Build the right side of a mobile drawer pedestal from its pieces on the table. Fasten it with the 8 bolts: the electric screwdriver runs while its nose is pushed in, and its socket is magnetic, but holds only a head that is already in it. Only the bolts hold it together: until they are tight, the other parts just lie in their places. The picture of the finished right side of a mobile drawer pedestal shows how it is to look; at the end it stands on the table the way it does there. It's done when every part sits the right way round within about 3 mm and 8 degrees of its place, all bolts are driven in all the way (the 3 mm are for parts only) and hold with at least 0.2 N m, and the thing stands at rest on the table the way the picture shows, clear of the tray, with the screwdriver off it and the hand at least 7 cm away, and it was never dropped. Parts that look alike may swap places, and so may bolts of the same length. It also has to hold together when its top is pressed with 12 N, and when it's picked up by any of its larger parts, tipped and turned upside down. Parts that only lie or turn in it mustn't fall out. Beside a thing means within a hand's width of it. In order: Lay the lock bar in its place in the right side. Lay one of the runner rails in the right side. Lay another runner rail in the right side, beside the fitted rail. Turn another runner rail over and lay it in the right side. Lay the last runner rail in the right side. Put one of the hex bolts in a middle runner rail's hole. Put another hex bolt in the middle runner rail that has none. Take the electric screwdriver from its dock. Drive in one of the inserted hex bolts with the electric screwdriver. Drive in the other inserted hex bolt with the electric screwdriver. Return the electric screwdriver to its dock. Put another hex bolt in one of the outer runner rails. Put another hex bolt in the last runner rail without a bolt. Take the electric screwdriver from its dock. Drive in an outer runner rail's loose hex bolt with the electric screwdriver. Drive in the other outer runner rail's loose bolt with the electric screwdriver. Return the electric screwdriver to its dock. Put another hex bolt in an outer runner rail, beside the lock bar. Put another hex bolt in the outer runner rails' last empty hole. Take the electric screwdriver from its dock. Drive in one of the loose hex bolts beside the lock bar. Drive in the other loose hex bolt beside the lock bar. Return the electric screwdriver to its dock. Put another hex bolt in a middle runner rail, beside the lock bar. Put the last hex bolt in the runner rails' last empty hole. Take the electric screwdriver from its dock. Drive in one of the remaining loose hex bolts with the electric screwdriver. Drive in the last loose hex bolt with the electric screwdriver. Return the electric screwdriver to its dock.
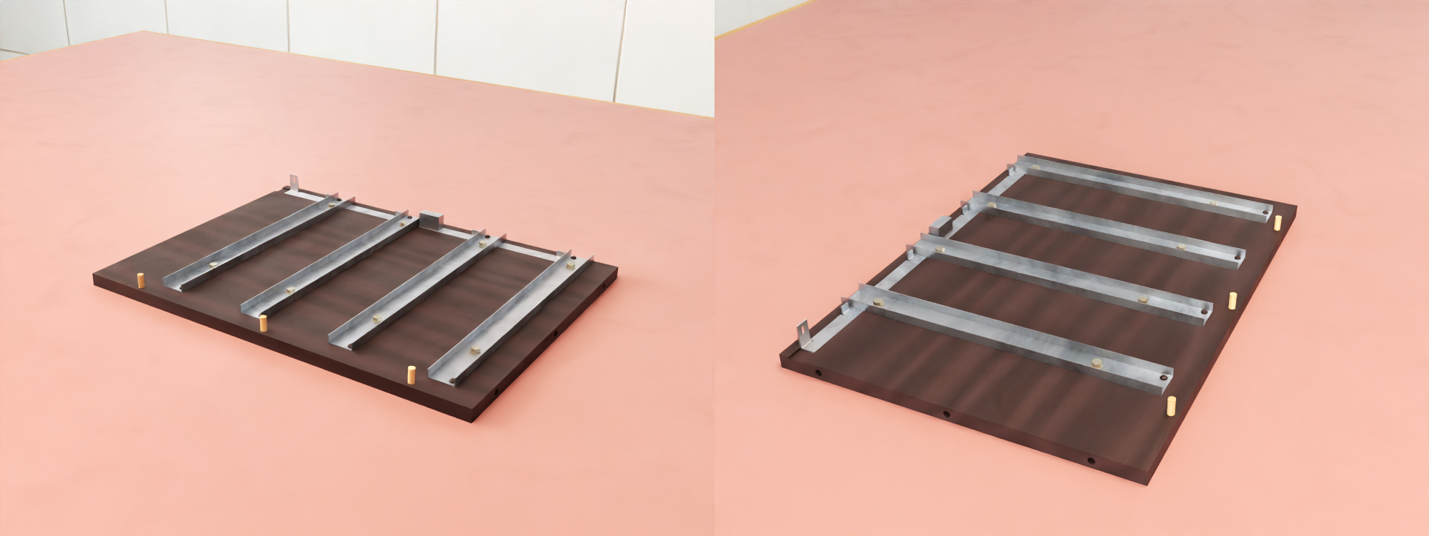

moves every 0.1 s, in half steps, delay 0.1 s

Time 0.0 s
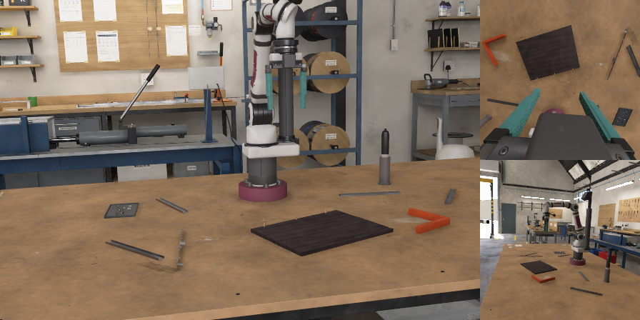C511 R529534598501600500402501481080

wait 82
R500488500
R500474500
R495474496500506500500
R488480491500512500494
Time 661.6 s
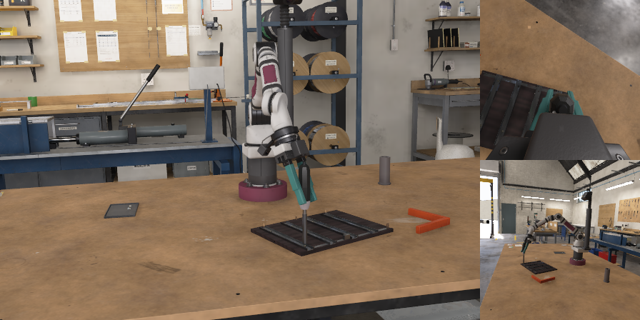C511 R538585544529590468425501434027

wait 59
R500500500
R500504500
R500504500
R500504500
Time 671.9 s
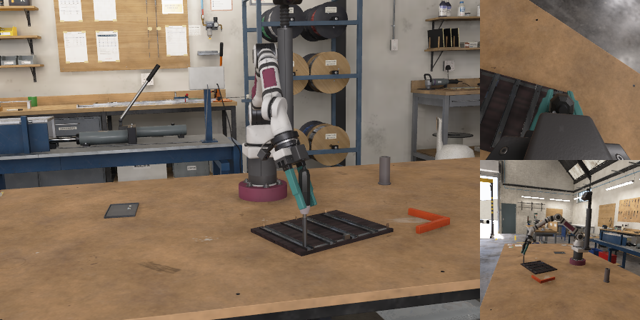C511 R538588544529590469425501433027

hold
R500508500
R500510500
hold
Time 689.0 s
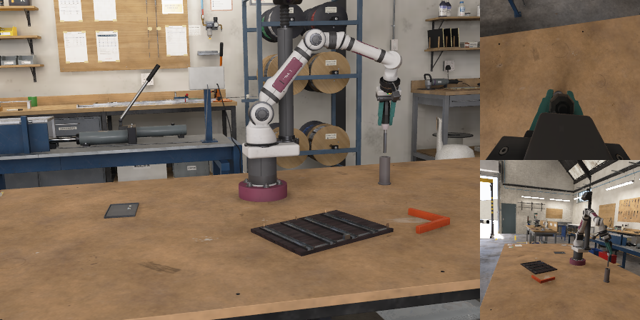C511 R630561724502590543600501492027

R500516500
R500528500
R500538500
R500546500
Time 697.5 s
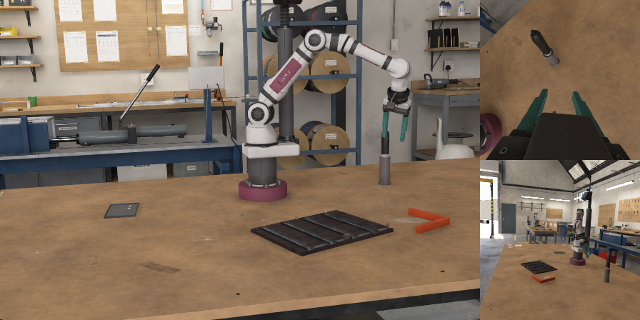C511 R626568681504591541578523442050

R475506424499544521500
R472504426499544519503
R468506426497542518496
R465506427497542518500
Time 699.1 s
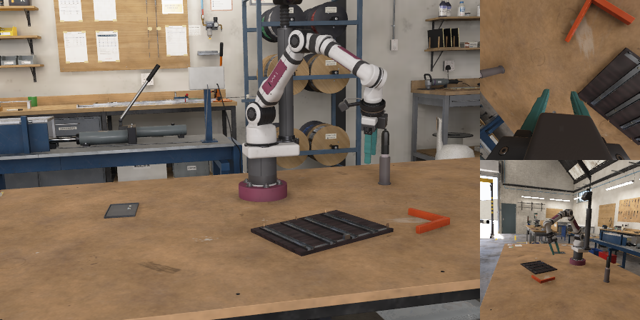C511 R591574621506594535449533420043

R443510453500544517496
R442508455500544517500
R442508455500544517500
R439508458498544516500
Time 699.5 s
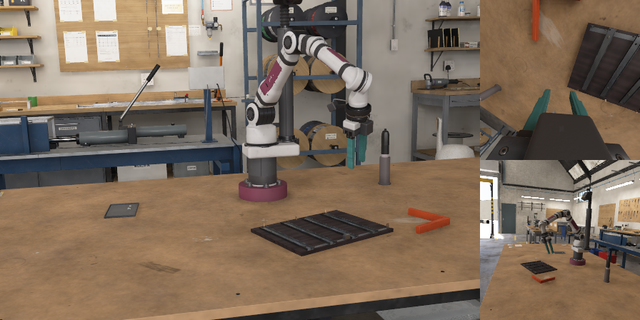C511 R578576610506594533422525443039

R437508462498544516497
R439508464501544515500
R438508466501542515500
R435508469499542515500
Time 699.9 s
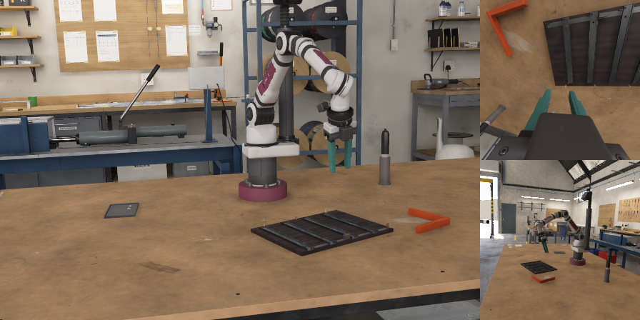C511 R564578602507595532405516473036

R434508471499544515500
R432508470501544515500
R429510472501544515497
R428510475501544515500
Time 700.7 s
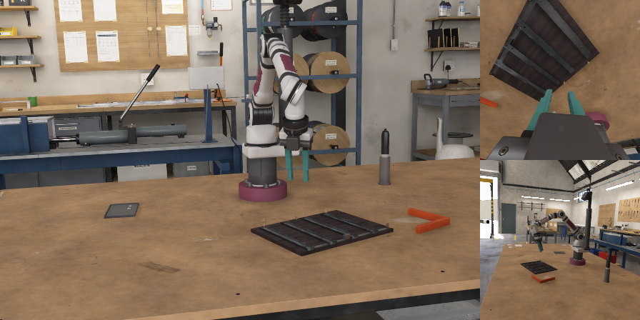C511 R533582591507596528408495539032

R430510487501544515497
R429510491501544513500
R427512494501544513500
R428512499501544513500
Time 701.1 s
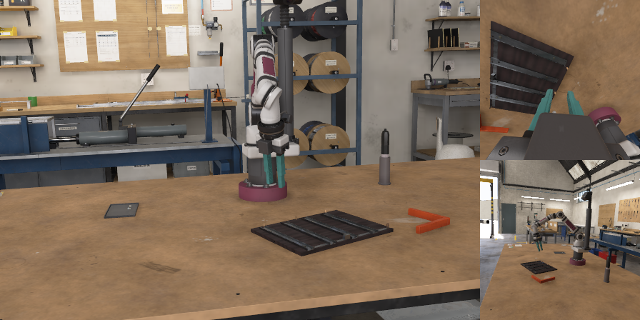C511 R518584589507596526428487568029

R430512500500544513500
R429510501500544513500
R428510503501544513497
R430510506501544513507
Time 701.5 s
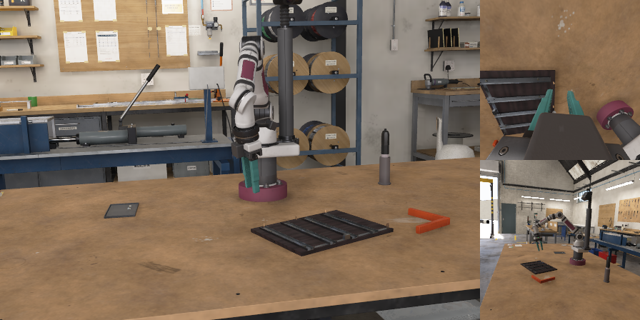C511 R502587589507597525456481588029

R428510510501544513500
R426512511501544513500
R425512513501544513500
R426512515500544513500
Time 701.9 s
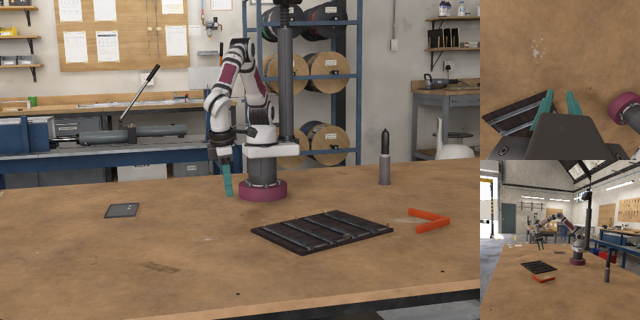C511 R486589591507597524491477597026

R427512518500544511497
R430514521502546511500
R430516523502546511500
R429514525502544511500
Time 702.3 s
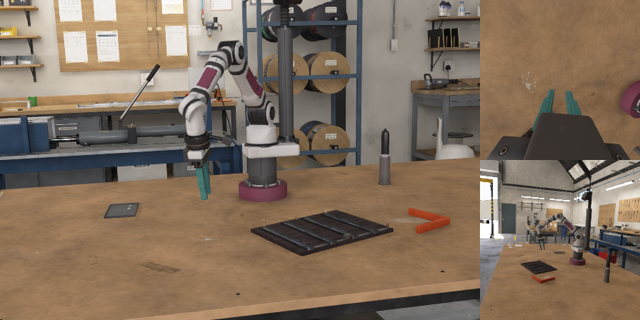C511 R470592595507597522526477594023

R430514527502544511497
R431516530502544511507
R431514532502544511500
R431512536500544511500
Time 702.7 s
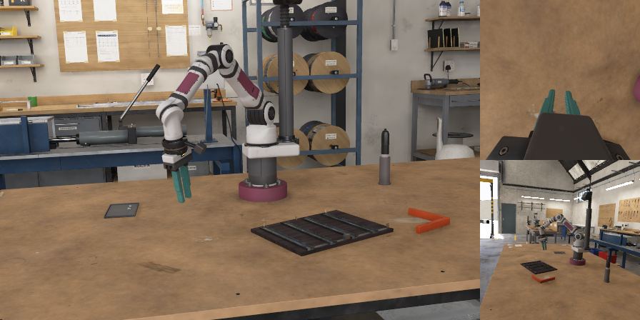C511 R453596602507598521561479576020

R432510541500546511500
R435510544502546511500
R438510545502544511497
R440512548503544510500
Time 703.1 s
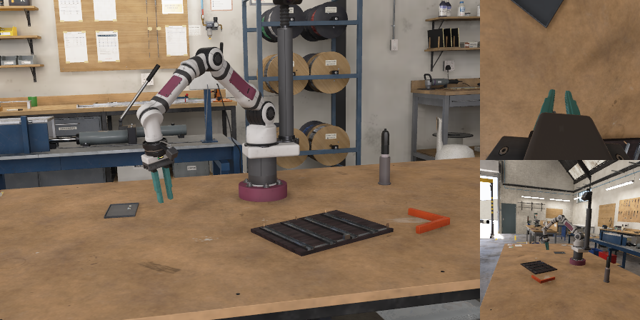C511 R440598610507598519583483553020

R437514549503546510497
R437514554503546510500
R439514556503544510500
R442514558503544510500
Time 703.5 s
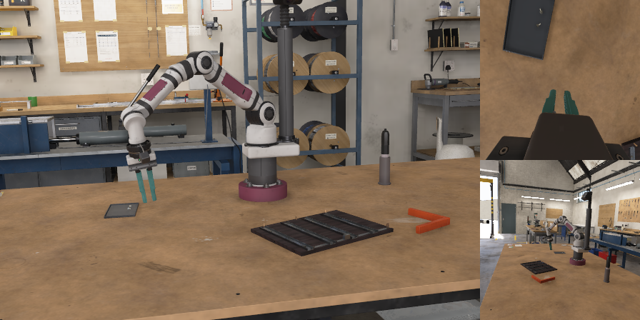C511 R427601622508598518597488521016

R444516558503546510497
R446516559503546510507
R447516562503544510500
R450514567503544510500
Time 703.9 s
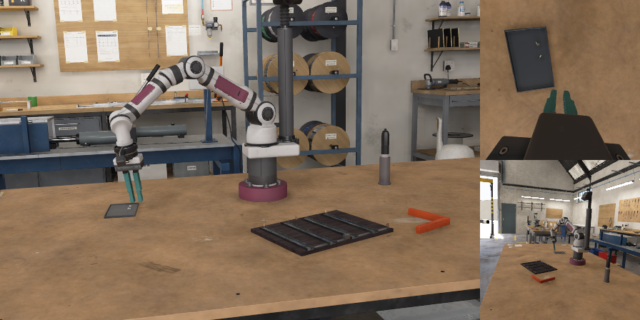C511 R415604634508598517599494486013

R453514568503544510500
R458520561502538507500
R467524550502530505503
R481526529502518505500
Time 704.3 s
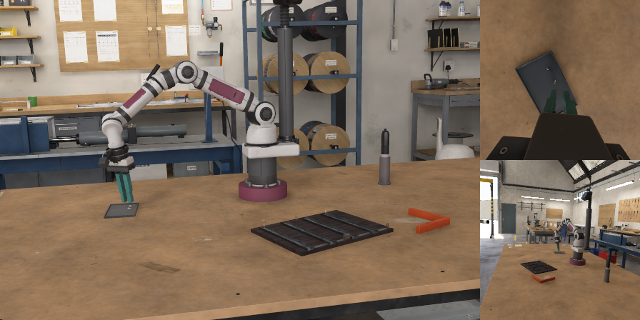C511 R405608648509598515590499456016

R494524511501506503495
R500516500
R501504498
R500500500499500502506
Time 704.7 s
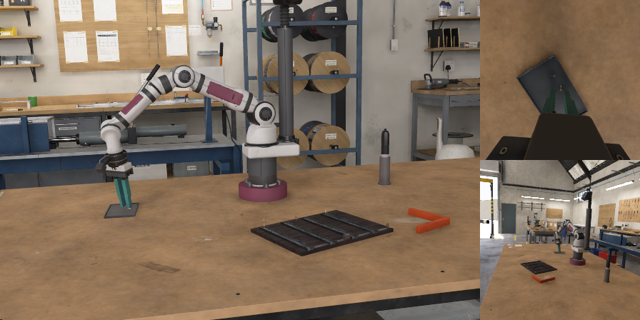C511 R404612650508598515587500451011

R500500500500500500500
hold
hold
hold
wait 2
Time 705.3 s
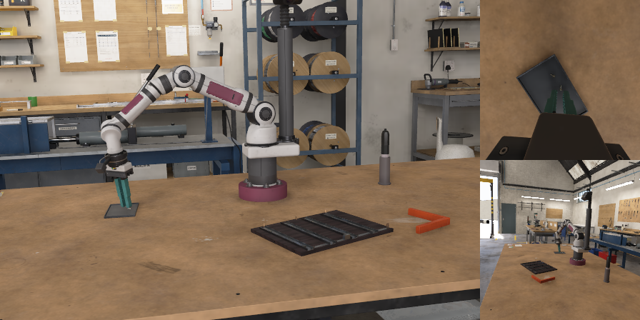C511 R404612650508598515587501451011

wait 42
R502504501
R504508501
R502510501
R500510500
R500508500
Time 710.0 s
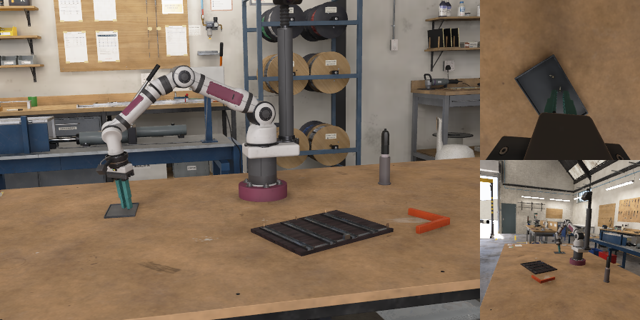C511 R404614650508598515587501451011

R500506500
hold
R500502500500500500489
hold
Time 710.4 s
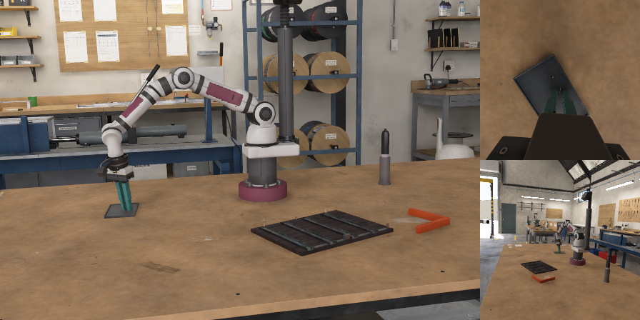C511 R404615650508598515587501451011

hold
hold
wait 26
R500494500
R502478501
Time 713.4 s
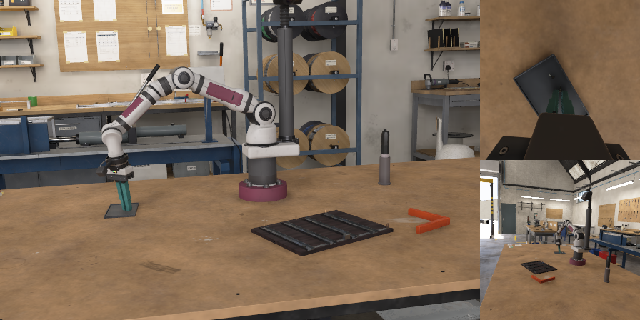C511 R404615650508598515587501451006

R503464497500496500500
R509462488497488501500
R518470479496476500500
R526482469494466500500
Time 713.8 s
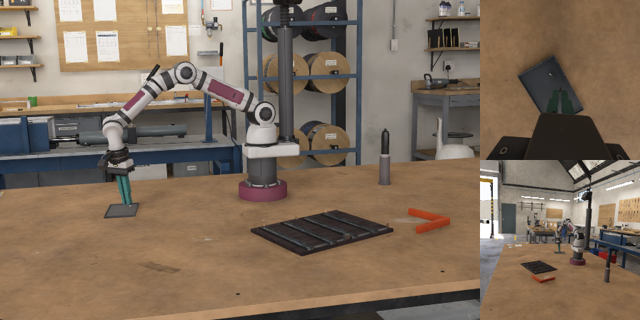C511 R405608649506599514590501457006

R530492464494462500500
R532496465493460502500
R534496466493460502500
R533496469493460502500
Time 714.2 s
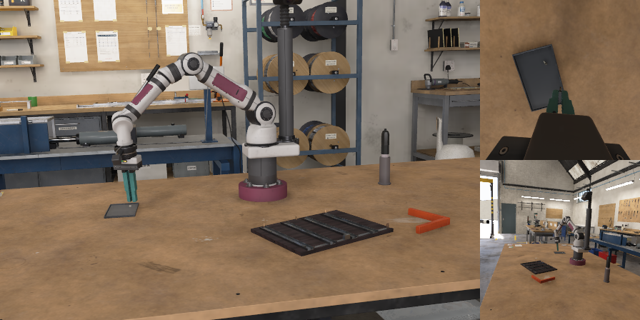C511 R411606642501599511598501482006

R531496469495460502500
R531496469495458502500
R532496471497458503500
R532496471497460503500
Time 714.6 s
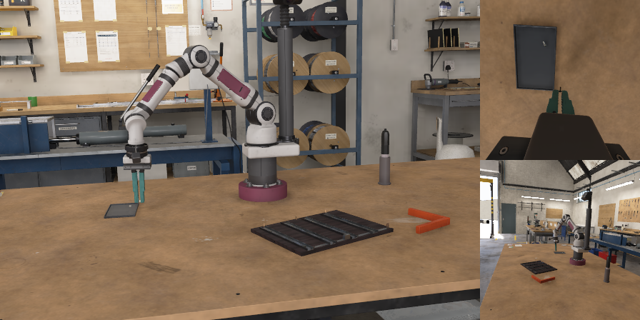C511 R419605635495600507598504517006

R532494471497460503500
R532494471498460506500
R532496471498460506500
R530496471499458504500
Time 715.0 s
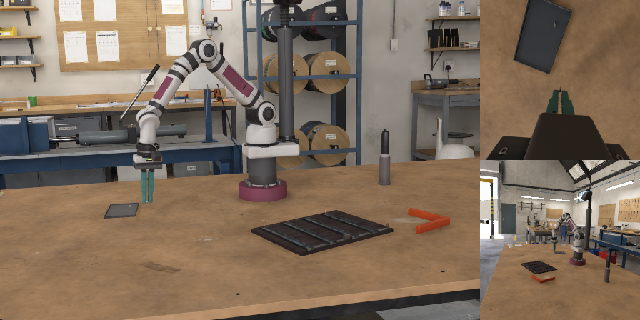C511 R425604629490599503590508543006

R530496471500458504500
R532496471500460506500
R531496473500460506500
R531496475500460506500
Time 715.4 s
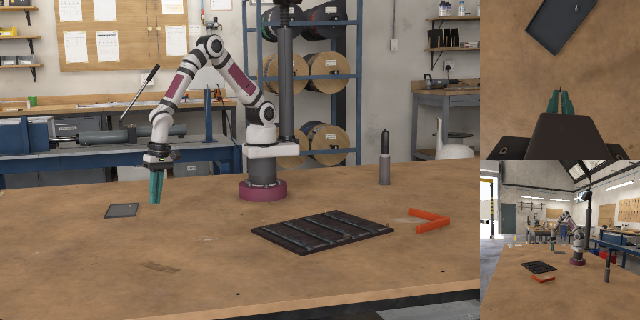C511 R431603623485599499572512569006

R531498475502460507500
R531498475503460510500
R531498475503460510500
R531498475504460508500
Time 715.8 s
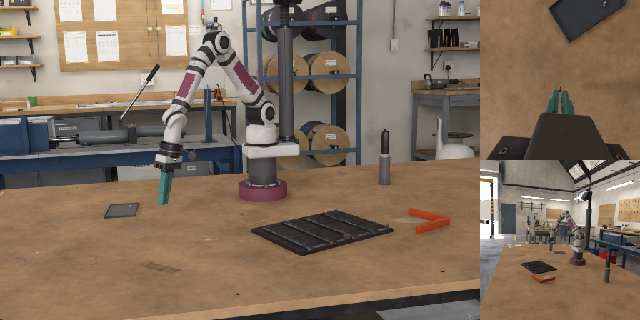C511 R438603618479598495547514587006

R529498474504460508500
R528498476503460510500
R529498474505460510500
R531498475507462511500
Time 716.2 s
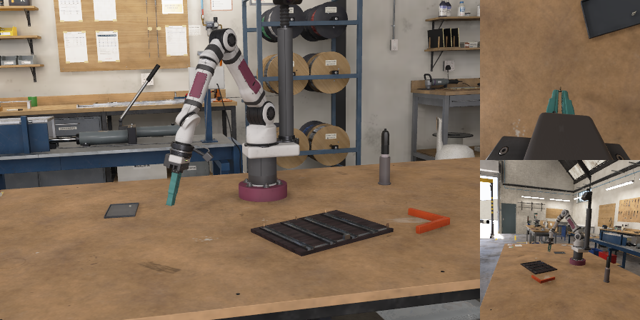C511 R445602611474596490513514598006

R532500478507462511500
R532500478507460511500
R530500477507460511500
R530500477508462512500
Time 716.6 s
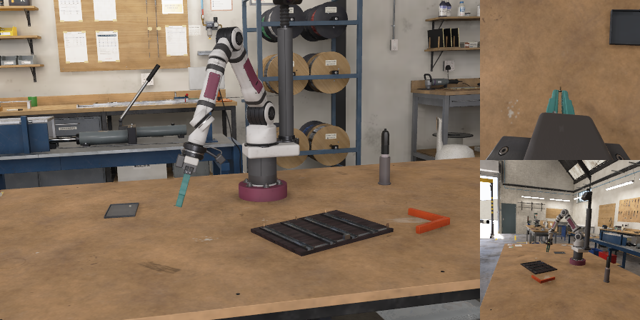C511 R450601606469594487486509599006

R530498477508462512500
R530498477508462512500
R530498477508462514500
R530498477510462514500
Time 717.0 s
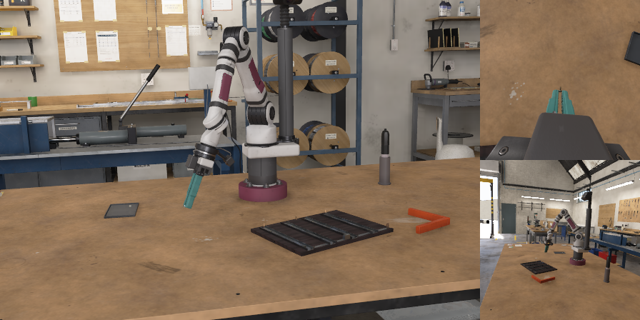C511 R458601600464592482454499589006

R530498477510464514500
R530498477512464515500
R530500477512464515500
R529500479512464513500
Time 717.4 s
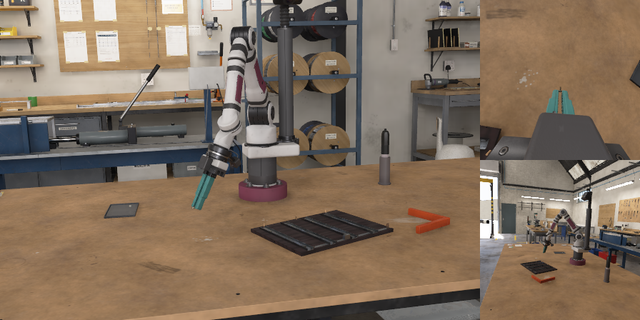C511 R464600596459589479434487574006

R529500479512464515500
R532500478513464516500
R532500478513464516500
R534498478513464516500
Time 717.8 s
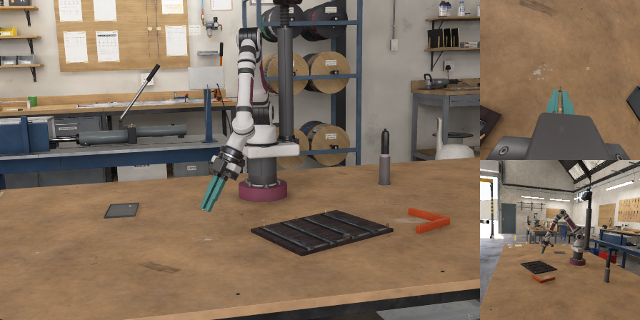C511 R471600591455586476419472552006

R534498478515466518500
R534500478515466518500
R532502478515466516500
R532500478515466516500
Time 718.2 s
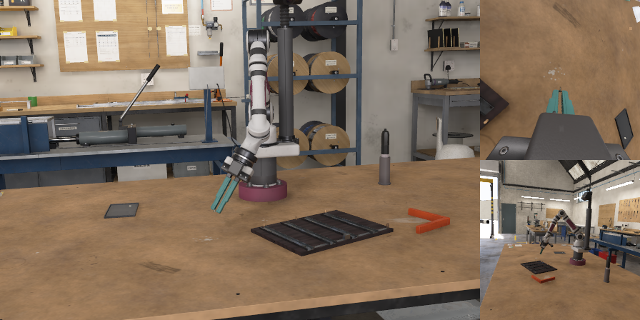C511 R478600586450582472414456525006

R534500476516468519500
R534500476516468519500
R534502476516468519500
R534502476518468520500
